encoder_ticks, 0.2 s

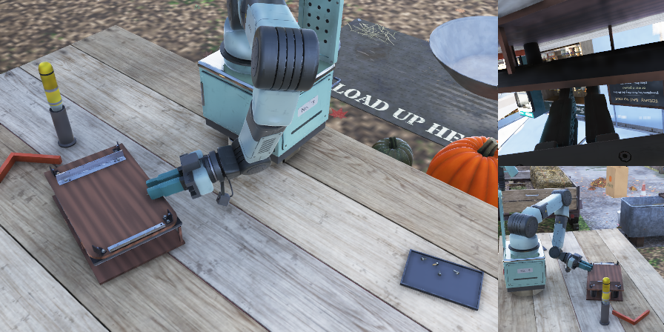R joints -50 75 -8 135 72 -75 31, 364 -2 90, 80 -56 -24, 57 82 0, 14. Camera 835 708 871, -56 -51 -66, -67 75 -1
1481,2896,1952,3579,2872,1197,2403,14

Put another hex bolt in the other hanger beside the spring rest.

1481,2896,1952,3579,2872,1197,2403,0
